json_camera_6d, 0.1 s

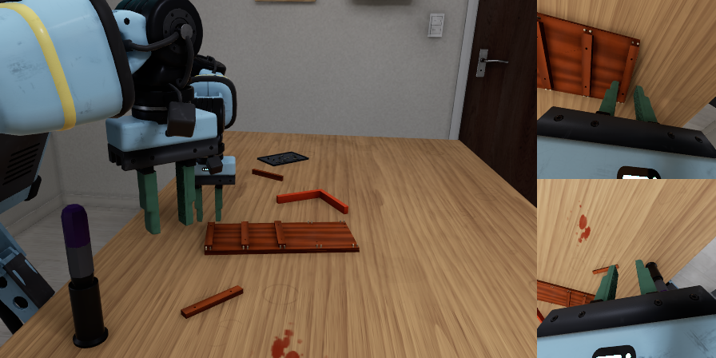R -116 45 530, -1 95 32, -79 19 -58, 31. L -124 75 943, -1 95 32, -100 1 -6, 27. Base. Camera 431, 1 -95 -32
{"right": {"position": [-0.116, 0.045, 0.530], "rotation": [0.612, 0.261, -0.746, -0.790, 0.189, -0.583], "gripper": 0.031}, "left": {"position": [-0.124, 0.075, 0.943], "rotation": [0.061, 0.316, -0.947, -0.998, 0.008, -0.062], "gripper": 0.027}, "base": [0.000, 0.000, 0.000]}

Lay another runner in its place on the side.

{"right": {"position": [-0.111, 0.065, 0.571], "rotation": [0.850, 0.178, -0.495, -0.526, 0.269, -0.807], "gripper": 0.031}, "left": {"position": [-0.124, 0.059, 0.938], "rotation": [0.061, 0.316, -0.947, -0.998, 0.008, -0.061], "gripper": 0.027}, "base": [0.000, 0.000, 0.000]}
